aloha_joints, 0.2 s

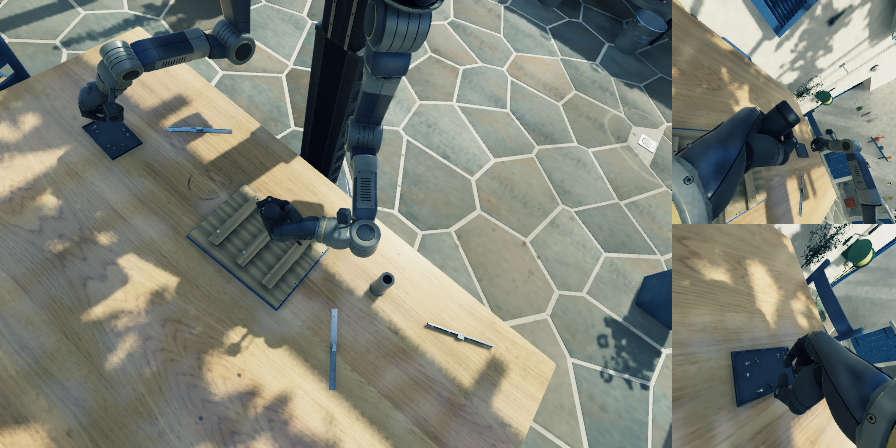R joints 18 10 -10 90 -24 -75 37, 470 -339 75, -10 -5 -99, 71 -71 -4, 2, tips 17 35 106, 18 59 108, 7 44 74, -10 40 66, -21 39 59. L joints 49 8 -12 83 84 -101 5, 409 188 227, -18 -98 -5, -97 17 16, 0, tips 36 -63 103, 20 -36 70, 5 -34 70, -9 -30 66, -21 -29 64. Torso joints 659. Base. Camera 665 458 907, -42 -15 -89, -63 76 17
[0.857, 0.146, -0.212, 1.442, 1.460, -1.759, 0.083, 0.00, 0.036, -0.063, 0.103, 0.020, -0.036, 0.070, 0.005, -0.034, 0.070, -0.009, -0.030, 0.066, -0.021, -0.029, 0.064, 0.306, 0.167, -0.175, 1.568, -0.415, -1.302, 0.646, 0.02, 0.017, 0.035, 0.106, 0.018, 0.059, 0.108, 0.007, 0.044, 0.074, -0.010, 0.040, 0.066, -0.021, 0.039, 0.059, 0.659, 0.000, 0.000, 0.000]

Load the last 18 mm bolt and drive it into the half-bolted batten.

[0.827, 0.119, -0.254, 1.561, 1.342, -1.768, -0.070, 0.00, 0.035, -0.065, 0.102, 0.021, -0.044, 0.056, 0.005, -0.044, 0.059, -0.011, -0.041, 0.054, -0.021, -0.041, 0.046, 0.335, 0.268, -0.228, 1.433, -0.503, -1.405, 0.913, 0.01, 0.017, 0.035, 0.106, 0.018, 0.059, 0.108, 0.007, 0.044, 0.074, -0.010, 0.040, 0.066, -0.021, 0.039, 0.059, 0.659, 0.000, 0.000, 0.000]
